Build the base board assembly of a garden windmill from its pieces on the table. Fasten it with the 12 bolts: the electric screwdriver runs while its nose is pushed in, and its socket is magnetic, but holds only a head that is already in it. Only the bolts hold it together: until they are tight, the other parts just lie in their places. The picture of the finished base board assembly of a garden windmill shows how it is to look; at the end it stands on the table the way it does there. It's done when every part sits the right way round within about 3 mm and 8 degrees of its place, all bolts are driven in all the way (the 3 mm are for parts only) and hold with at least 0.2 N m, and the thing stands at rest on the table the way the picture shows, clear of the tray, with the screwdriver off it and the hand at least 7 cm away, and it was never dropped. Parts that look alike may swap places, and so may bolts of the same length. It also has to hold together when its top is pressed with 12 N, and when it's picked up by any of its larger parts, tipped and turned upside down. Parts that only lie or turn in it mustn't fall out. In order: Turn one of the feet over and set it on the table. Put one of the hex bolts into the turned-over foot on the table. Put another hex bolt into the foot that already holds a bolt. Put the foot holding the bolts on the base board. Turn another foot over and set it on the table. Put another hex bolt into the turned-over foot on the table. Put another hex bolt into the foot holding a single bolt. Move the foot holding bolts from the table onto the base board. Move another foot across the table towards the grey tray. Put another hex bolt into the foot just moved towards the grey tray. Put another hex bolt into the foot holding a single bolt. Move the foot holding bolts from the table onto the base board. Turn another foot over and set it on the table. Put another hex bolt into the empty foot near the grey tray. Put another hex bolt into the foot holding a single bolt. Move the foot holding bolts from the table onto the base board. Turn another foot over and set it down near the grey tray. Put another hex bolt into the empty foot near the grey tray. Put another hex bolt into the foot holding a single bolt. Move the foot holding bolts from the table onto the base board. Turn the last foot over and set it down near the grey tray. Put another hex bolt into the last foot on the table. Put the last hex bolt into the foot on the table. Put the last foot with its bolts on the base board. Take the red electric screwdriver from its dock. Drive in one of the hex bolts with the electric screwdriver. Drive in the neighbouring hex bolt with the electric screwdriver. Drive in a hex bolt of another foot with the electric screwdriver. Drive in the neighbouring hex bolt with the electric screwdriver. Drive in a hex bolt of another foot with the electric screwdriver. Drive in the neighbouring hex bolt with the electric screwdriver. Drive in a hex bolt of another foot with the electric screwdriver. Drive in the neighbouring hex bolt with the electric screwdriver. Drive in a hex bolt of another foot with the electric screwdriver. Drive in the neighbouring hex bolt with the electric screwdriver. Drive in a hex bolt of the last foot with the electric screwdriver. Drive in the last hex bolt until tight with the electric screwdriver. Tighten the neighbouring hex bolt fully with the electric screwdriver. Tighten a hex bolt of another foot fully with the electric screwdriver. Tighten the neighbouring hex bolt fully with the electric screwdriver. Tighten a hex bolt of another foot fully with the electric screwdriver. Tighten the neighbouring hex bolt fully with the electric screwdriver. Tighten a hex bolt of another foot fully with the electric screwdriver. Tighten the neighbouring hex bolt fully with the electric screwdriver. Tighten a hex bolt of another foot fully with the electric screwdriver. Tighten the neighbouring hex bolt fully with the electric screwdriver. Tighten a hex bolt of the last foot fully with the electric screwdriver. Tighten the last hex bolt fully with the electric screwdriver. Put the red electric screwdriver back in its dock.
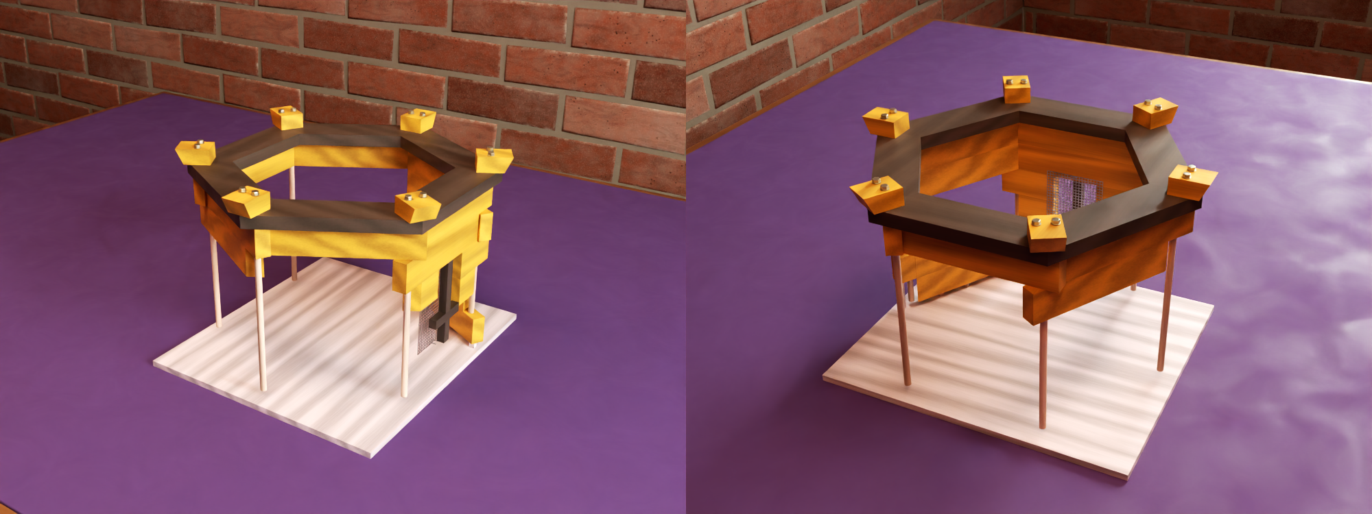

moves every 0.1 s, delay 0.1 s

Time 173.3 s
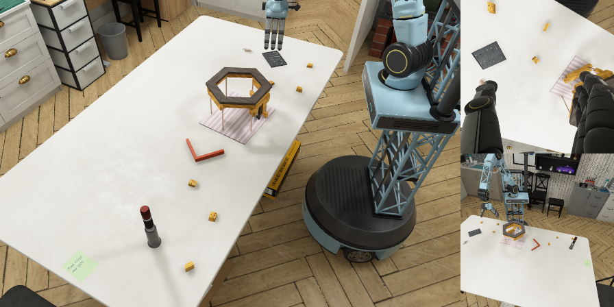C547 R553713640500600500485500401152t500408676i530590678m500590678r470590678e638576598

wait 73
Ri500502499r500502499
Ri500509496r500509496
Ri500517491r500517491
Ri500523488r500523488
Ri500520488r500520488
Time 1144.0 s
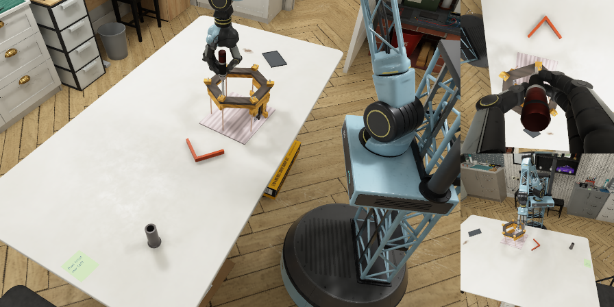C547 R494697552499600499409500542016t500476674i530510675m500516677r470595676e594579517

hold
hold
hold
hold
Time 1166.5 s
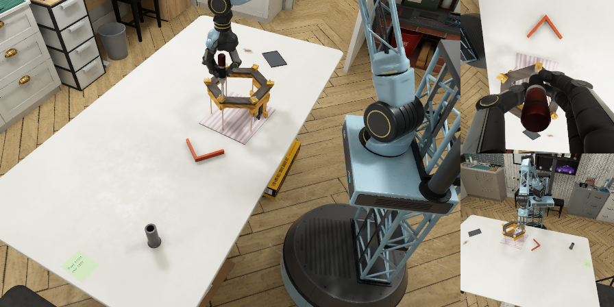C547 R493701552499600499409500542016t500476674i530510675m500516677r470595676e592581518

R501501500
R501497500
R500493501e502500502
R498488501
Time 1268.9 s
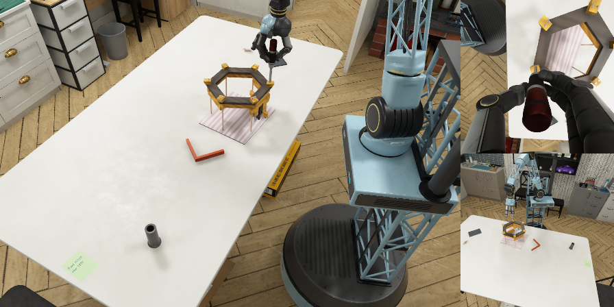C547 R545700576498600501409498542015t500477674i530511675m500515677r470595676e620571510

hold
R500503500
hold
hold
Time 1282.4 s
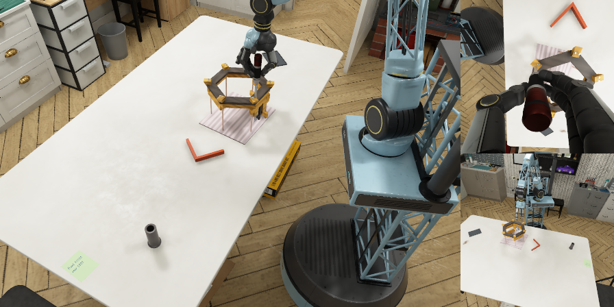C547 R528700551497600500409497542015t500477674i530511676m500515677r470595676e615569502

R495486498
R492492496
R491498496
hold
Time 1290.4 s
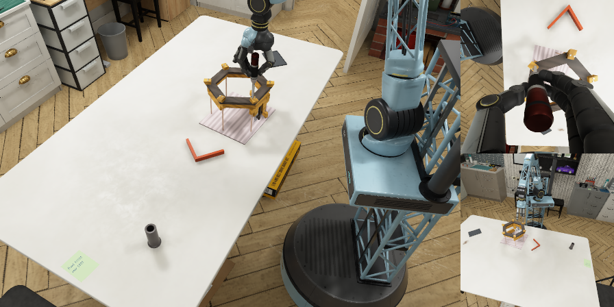C547 R525699550496600502409496542015t500477674i530511676m500515677r470595676e614569501

R501503500
R500504500
R500504500
hold
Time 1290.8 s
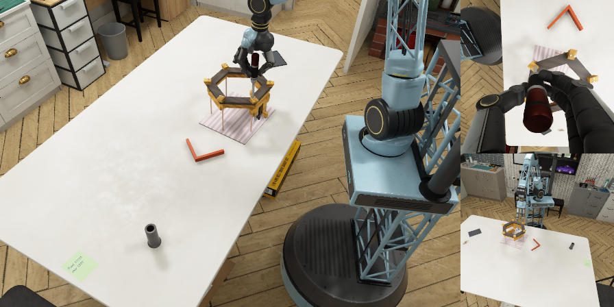C547 R525699550496600502409495542015t500477674i530511675m500515677r470595676e614569501

R501503500
R501503500
hold
R500503500
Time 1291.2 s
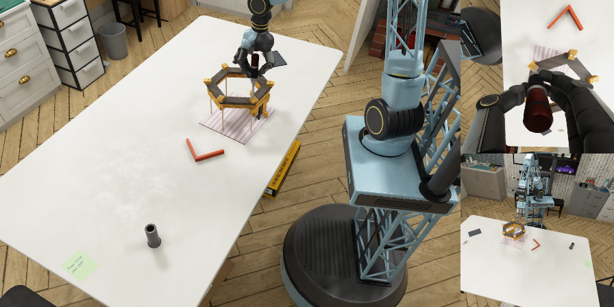C547 R525700550496600502409495542015t500477674i530511675m500515677r470595676e614569502

R500504500
hold
hold
hold
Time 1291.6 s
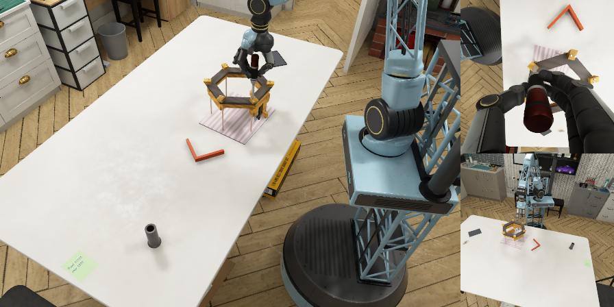C547 R525700550496600502409495541015t500477674i530511675m500515677r470595676e614569502

hold
hold
hold
hold
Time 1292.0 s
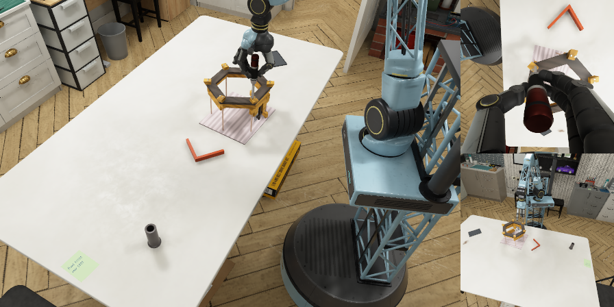C547 R525700550496600501409495541015t500477674i530511675m500515677r470595676e614569502

hold
R500503500
hold
hold
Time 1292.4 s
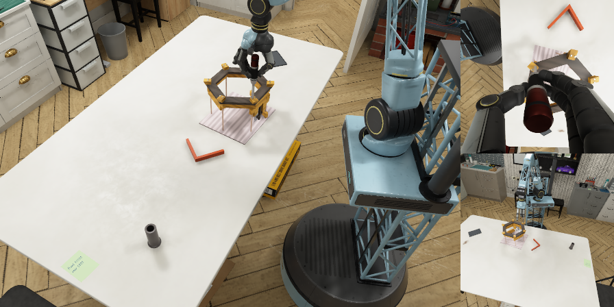C547 R525700550496600502409495541015t500477674i530511675m500515677r470595676e614569502

hold
R501503500
hold
hold
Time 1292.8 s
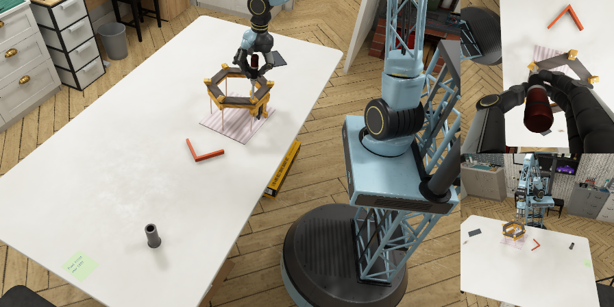C547 R525701550496600502409496541015t500477674i530511675m500515677r470595676e613569502

hold
hold
R501503501
hold
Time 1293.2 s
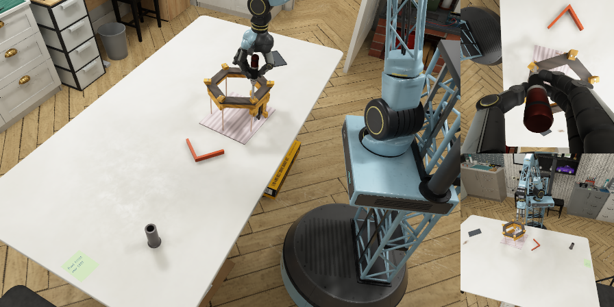C547 R525701550496600502409496541015t500477674i530511675m500515677r470595676e613569502

R501503500
hold
hold
hold
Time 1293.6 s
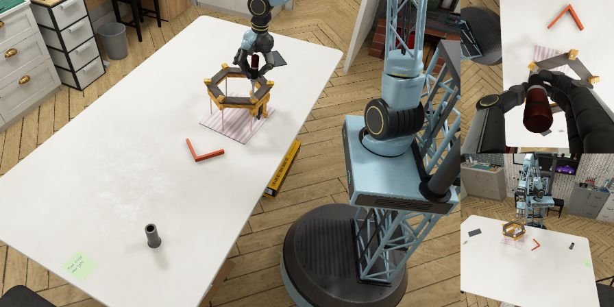C547 R525701550496600501409496541015t500477674i530511675m500515677r470595676e614569502

R500503500
hold
R500503500
Rm500481491
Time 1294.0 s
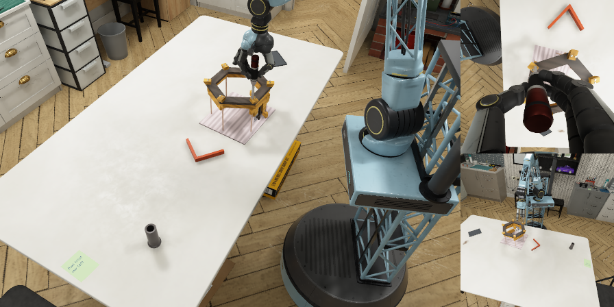C547 R525701550496600501409496541015t500477674i530511675m500515677r470595676e613569502

hold
hold
R500503500m500481492
hold
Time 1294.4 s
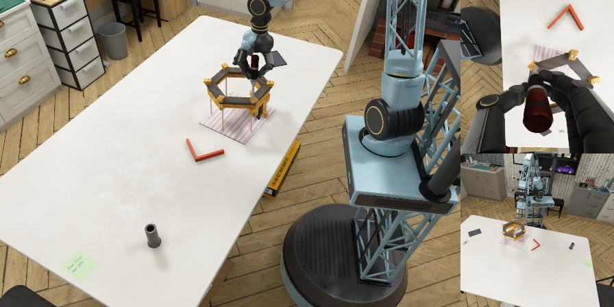C547 R525701550496600501409496541015t500477674i530511675m500515677r470595676e613570502

hold
hold
R501503500
hold
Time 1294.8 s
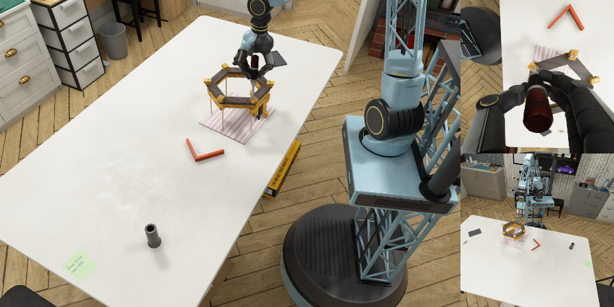C547 R525701550496600501409496541015t500477674i530511675m500515677r470595676e613570503

R500503500
hold
hold
hold
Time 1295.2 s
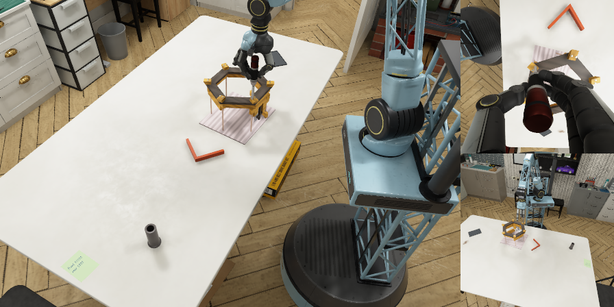C547 R525702550496600501409496541015t500477674i530511675m500515677r470595676e613570503

hold
hold
hold
R501503500
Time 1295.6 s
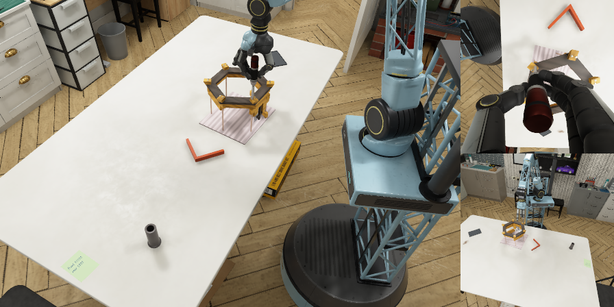C547 R525702550496600502409496541015t500477674i530511675m500515677r470595676e613570503

hold
hold
R500503500
hold
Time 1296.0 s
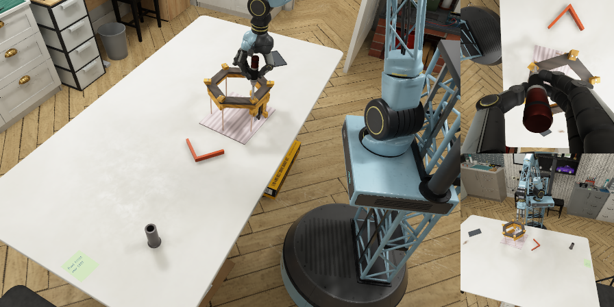C547 R525702550496600502409496541015t500477674i530511675m500515677r470595676e613570503

hold
R500503501
R500504501
hold
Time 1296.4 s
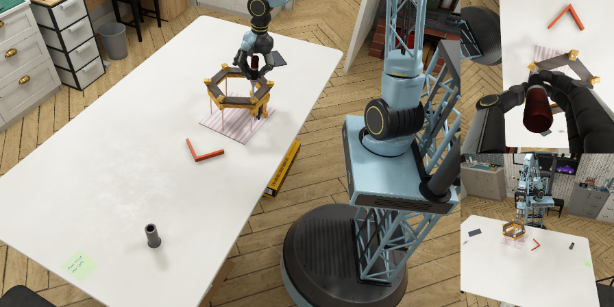C547 R525702550496600502409496541015t500477674i530511675m500515677r470595676e613570503

hold
hold
hold
hold
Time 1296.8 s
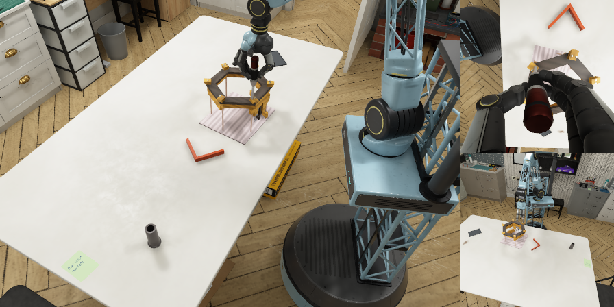C547 R525702550496600501409496541015t500477674i530511675m500515677r470595676e613570503

hold
hold
hold
hold
hold
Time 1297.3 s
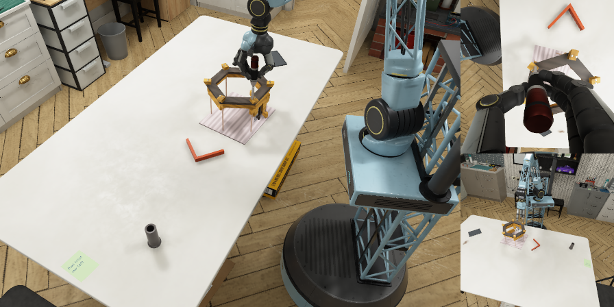C547 R525702550496600501409496541015t500477674i530511675m500515677r470595676e613570503

hold
hold
hold
hold
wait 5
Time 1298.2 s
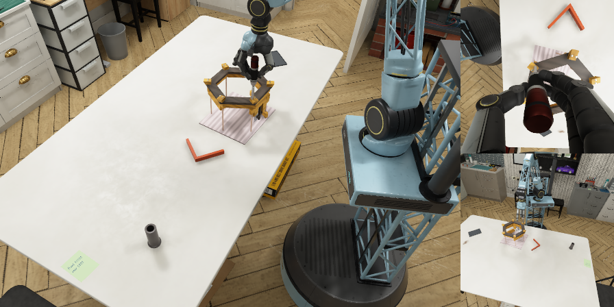C547 R525702550496600501409496541015t500477674i530511675m500515677r470595676e613570503

hold
hold
hold
hold
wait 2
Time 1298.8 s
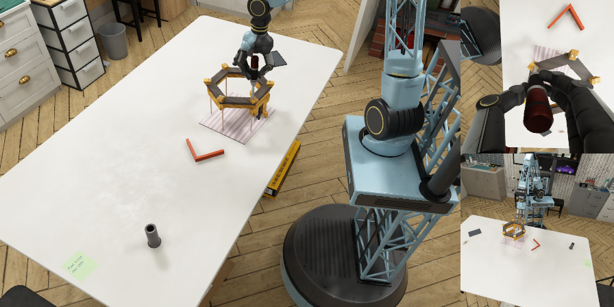C547 R525702550496600501409496541015t500477674i530511675m500515677r470595676e613570503

hold
hold
hold
hold
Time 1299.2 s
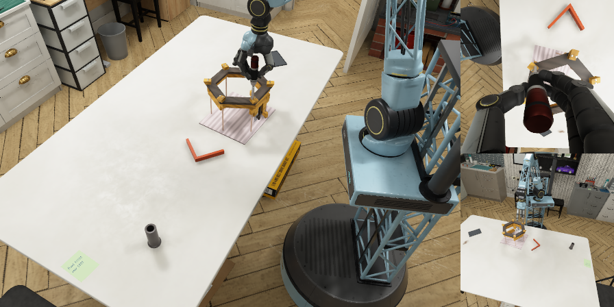C547 R525702550496600501409496541015t500477674i530511675m500515677r470595676e613570503

hold
hold
hold
R500502500
R501499500
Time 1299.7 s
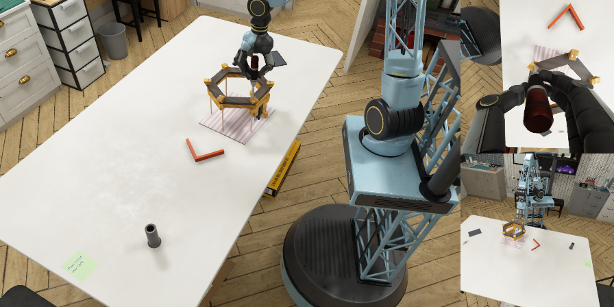C547 R525702550496600501409496541015t500477674i530511675m500515677r470595676e613570503

R501495500
R502489501
R503486502
R507487503
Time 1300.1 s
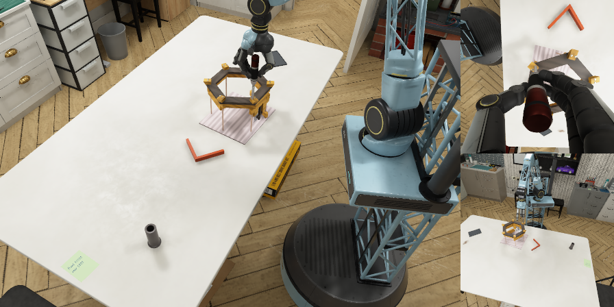C547 R525699550496600502409496542015t500477674i530511675m500515677r470595676e614569500

R509494504
R506498504
hold
hold
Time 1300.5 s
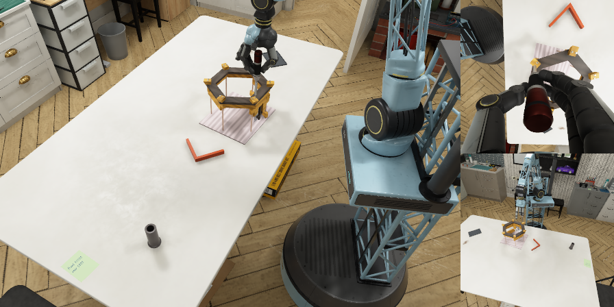C547 R528697551496600502409496541015t500477674i530511675m500515677r470595676e616568498

hold
hold
hold
hold
hold
hold
hold
hold
hold
hold
hold
Rm500480491
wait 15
R500500500
R500502499
R500504499
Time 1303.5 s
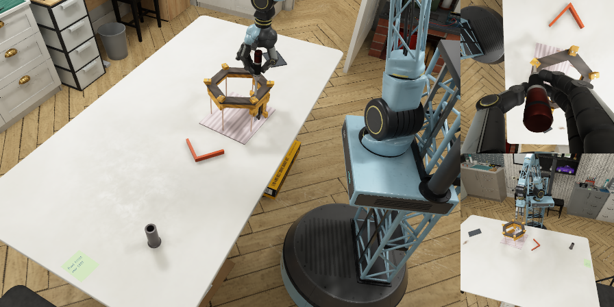C547 R528697551496600502409496542015t500477674i530511675m500515677r470595676e615568499

R500504500
R499503500
R499502500
R500502500
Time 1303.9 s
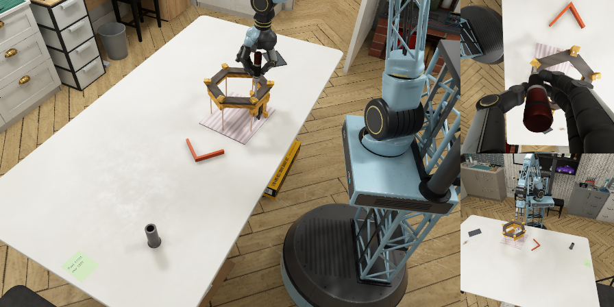C547 R527699551496600502409496542015t500477674i530511675m500515677r470595676e615569500

R500502500
R500502500
R500502499
R500502499
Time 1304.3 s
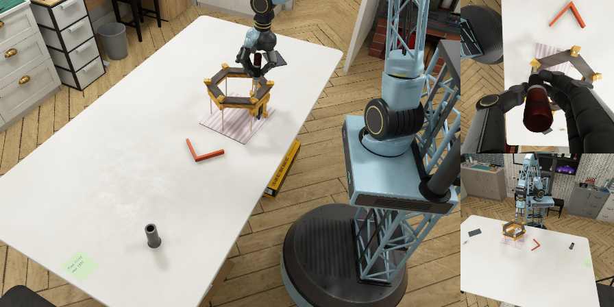C547 R527700551496600502409496542015t500477674i530511675m500515677r470595676e615569501

R501502500
R501503500
R500504500
R500504500
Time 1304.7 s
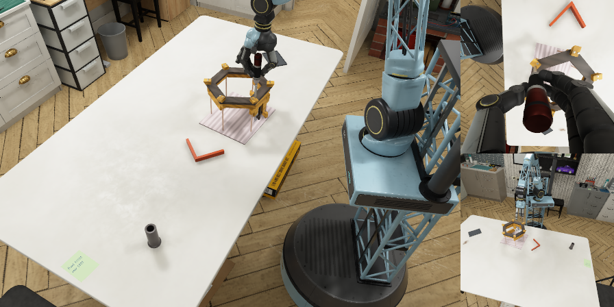C547 R528700551496600502409496542015t500477674i530511675m500515677r470595676e615569501

hold
R500503500
R500504500
hold
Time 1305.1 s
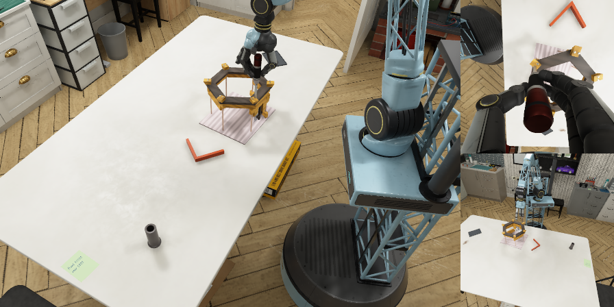C547 R528701551496600502409496542015t500477674i530511675m500515677r470595676e614569501

R500503500
hold
R500503499
hold
